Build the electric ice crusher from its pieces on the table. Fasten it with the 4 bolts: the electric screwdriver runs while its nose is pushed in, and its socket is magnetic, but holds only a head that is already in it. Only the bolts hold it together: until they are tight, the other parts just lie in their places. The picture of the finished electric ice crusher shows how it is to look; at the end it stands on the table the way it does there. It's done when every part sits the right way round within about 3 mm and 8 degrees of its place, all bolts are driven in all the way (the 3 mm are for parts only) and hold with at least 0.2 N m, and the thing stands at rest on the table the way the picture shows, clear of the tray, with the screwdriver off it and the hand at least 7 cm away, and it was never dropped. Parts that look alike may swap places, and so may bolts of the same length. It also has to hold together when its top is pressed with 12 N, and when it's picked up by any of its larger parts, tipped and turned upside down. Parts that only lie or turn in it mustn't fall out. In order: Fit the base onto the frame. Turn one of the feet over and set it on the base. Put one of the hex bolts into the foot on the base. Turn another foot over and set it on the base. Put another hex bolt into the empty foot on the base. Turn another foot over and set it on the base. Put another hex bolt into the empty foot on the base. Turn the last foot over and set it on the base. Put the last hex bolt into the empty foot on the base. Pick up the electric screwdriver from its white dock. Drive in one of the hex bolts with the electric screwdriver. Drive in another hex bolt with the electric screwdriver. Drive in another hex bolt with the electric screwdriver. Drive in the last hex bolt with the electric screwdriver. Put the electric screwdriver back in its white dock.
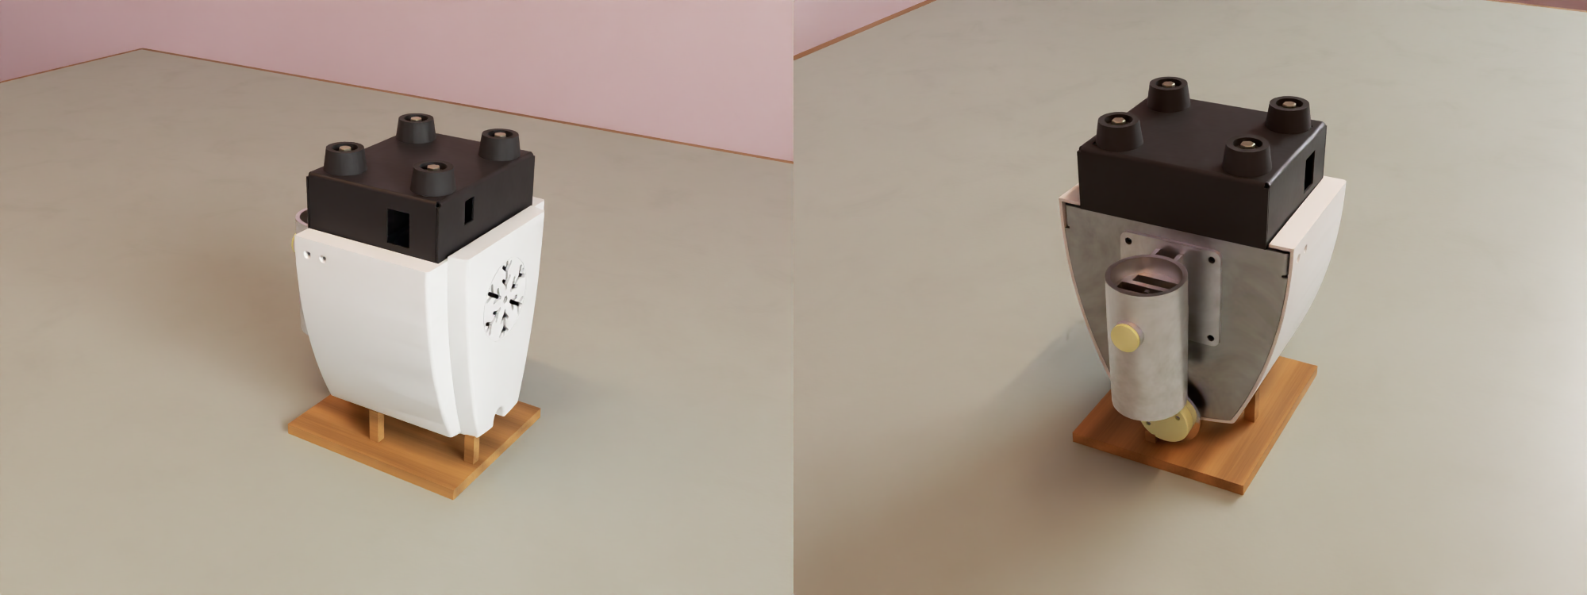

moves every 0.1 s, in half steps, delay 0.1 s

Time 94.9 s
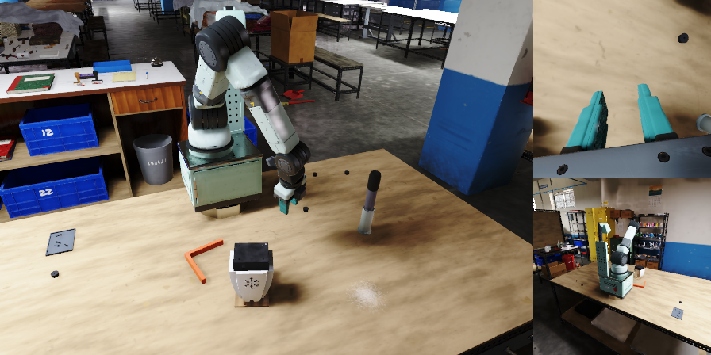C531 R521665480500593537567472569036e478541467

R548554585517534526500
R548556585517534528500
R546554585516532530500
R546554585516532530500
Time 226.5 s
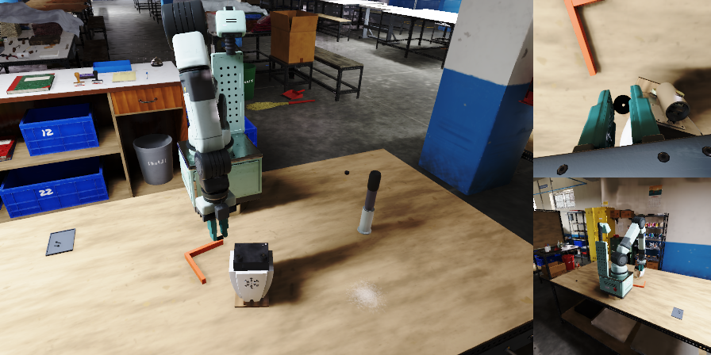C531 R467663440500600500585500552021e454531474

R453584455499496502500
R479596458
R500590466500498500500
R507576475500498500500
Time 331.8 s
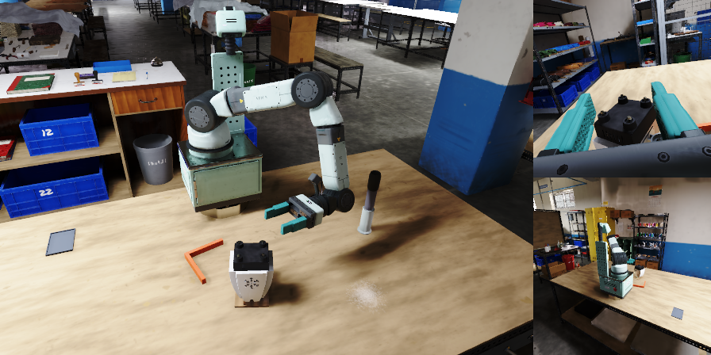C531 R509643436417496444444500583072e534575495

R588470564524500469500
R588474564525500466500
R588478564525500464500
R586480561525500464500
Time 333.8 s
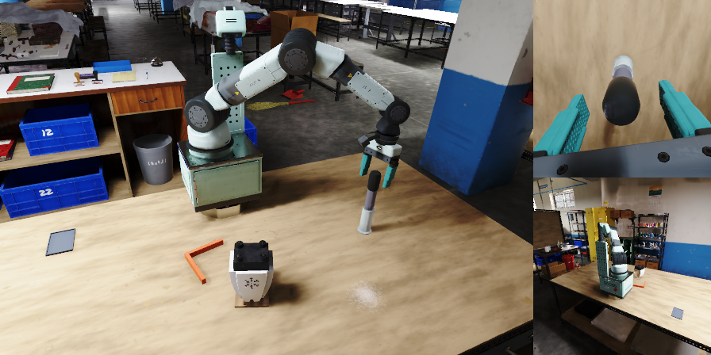C531 R589650494493600495440500580080e523551502

R498540499507500490500
R498524499504500495500
R501512498
R501506498
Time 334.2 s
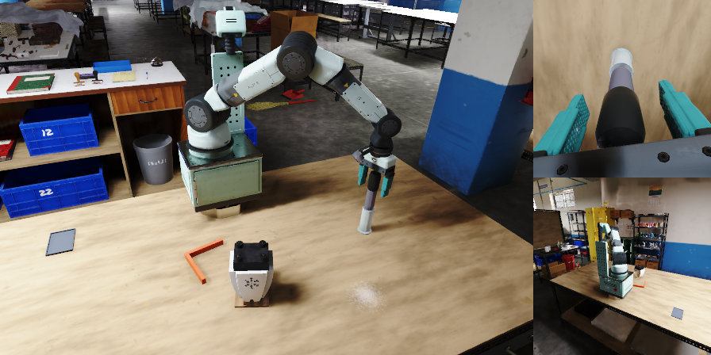C531 R589657493500600500440500580080e522552497

R500502500
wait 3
R500500500500500500460
R500500500500500500460
R500500500500500500460
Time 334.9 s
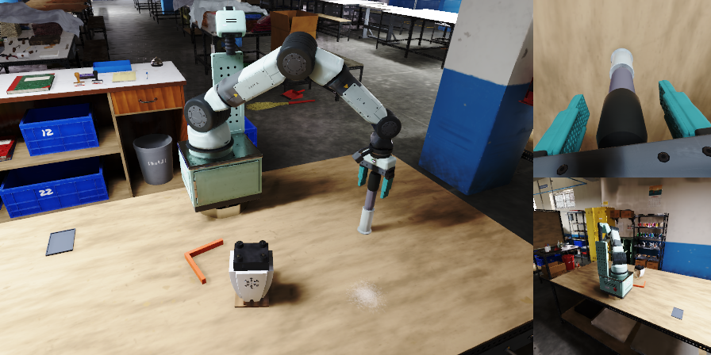C531 R589657493500600500440500580080e522552497

hold
R500500500500500500460
R500500500500500500460
R500500500500500500463
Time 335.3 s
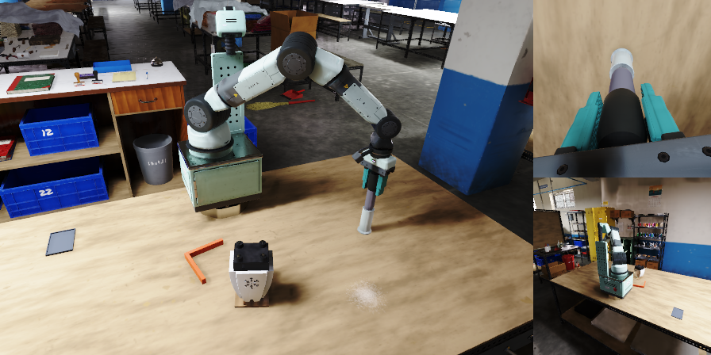C531 R589657493500600500440500580037e522552497

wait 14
R500496500
R500492500
R500484500
R500474500
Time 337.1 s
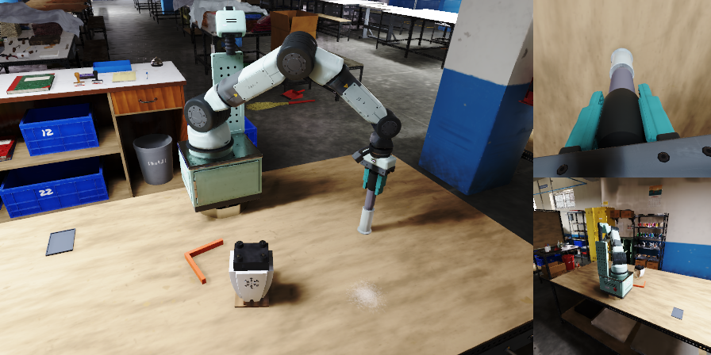C531 R589657493500600500440500580037e522552497

R500464500
R500456500
R500448500
R500440500
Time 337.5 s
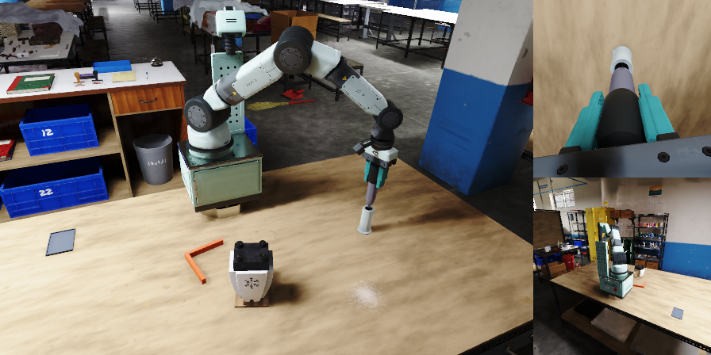C531 R589649493500600500439500580037e520549498

R499428498
R492420493
R474416482
R454418465
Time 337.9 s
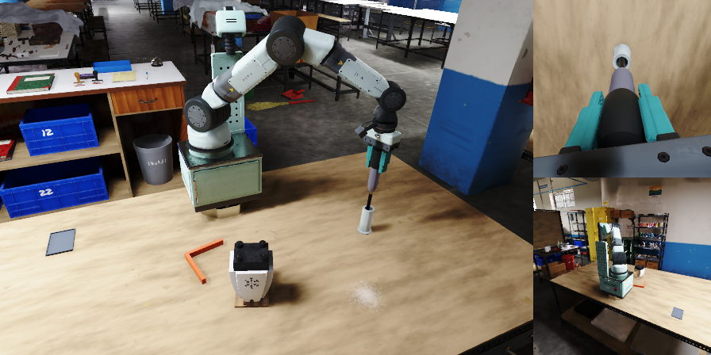C531 R588634492500600500439500580037e515543499

R435432452
R423446442
R420462441
R416466438
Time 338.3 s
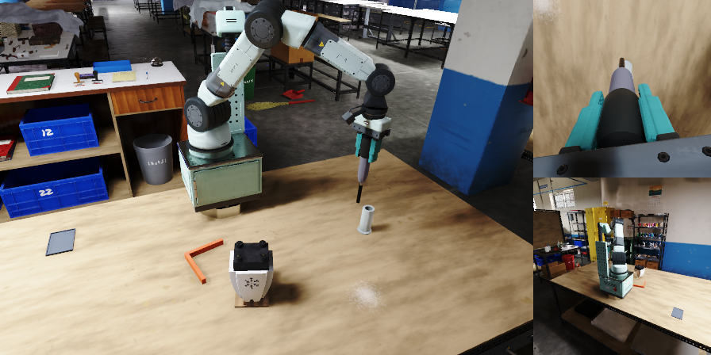C531 R574621482501600500439500580037e502532498

R416470438
R416472438
R415474435
R415476435
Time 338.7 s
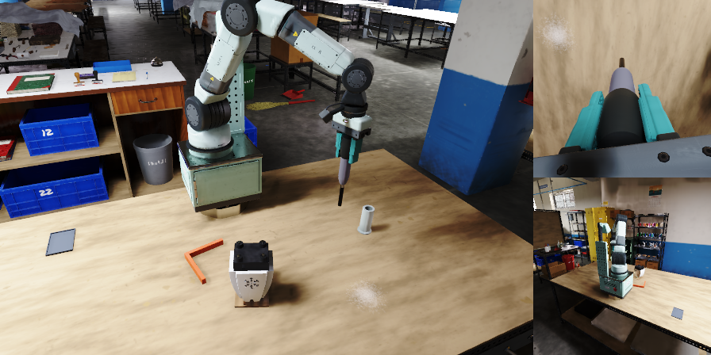C531 R556616469501600501440500580037e488525497

R413476435
R412476436
R413476435
R411478434
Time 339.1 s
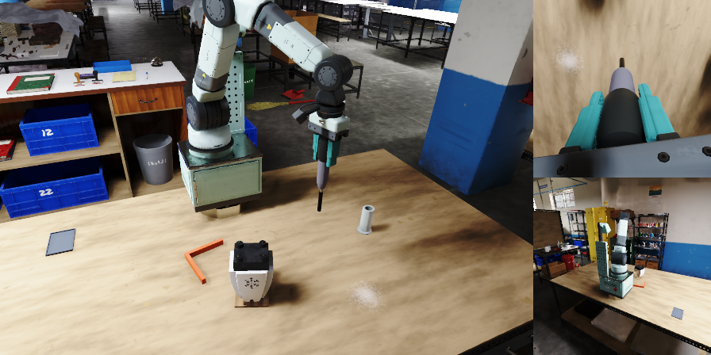C531 R538611456501600500439500580037e477521498

R413480435
R411480434
R412482436
R413484435
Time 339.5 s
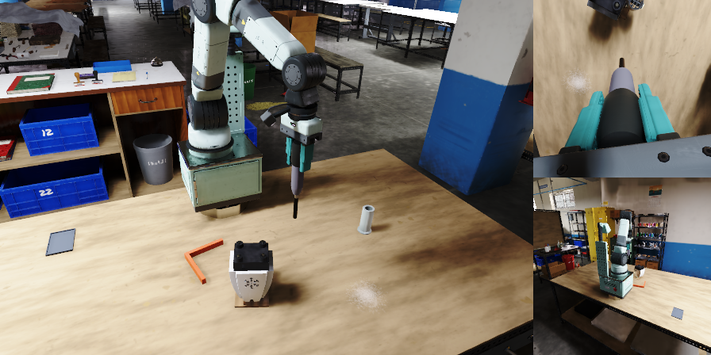C531 R520607442501600501440500580037e469519498

R411488434
R411492434
R415500435
R418510438
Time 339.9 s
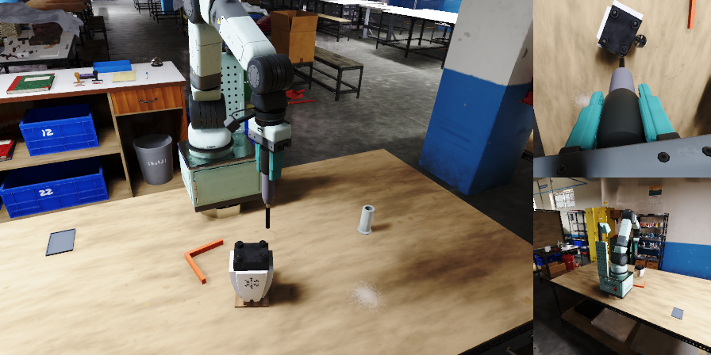C531 R501605428501600500440500580037e463519496

R432520448
R449526462
R469526476
R483522489
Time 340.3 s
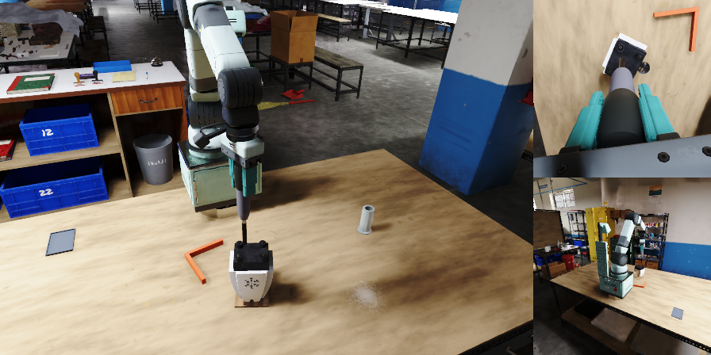C531 R488610419501600500440500580037e460521490

R495514496
R500506500
hold
hold
